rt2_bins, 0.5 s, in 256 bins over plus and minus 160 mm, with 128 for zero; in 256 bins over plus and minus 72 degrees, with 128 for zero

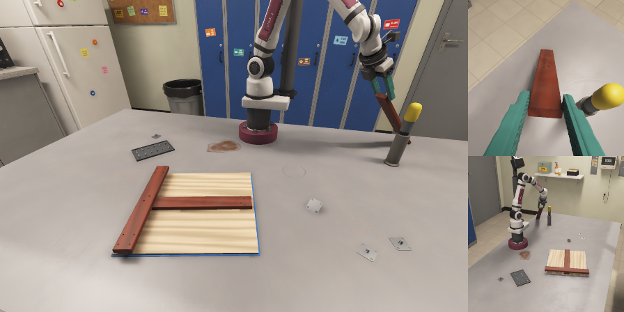R 35 424 223, -36 50 -78, 81 59 0, 40. Camera 867 158 434, -81 -26 -52, -29 96 -2

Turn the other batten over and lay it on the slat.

0 121 136 139 131 130 128 133
